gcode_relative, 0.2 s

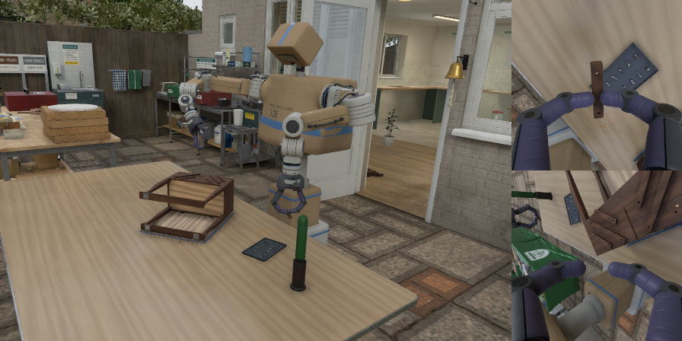R 386 -177 283, 0 71 -70, 0 -70 -71, 23, tips 0 -20 130, 0 20 131. L 364 363 154, 1 0 -100, 90 -44 1, 6, tips 0 12 130, 0 -10 129. Base. Camera 1186 1267 654, -58 -77 -28, -81 59 4

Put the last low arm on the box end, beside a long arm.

T1 G91 G1 X0.0 Y0.0 Z0.0 A0.0 B0.0 C0.0 S22.9
T2 G91 G1 X9.3 Y-31.5 Z13.1 A-0.1 B0.4 C-6.8 S0.0
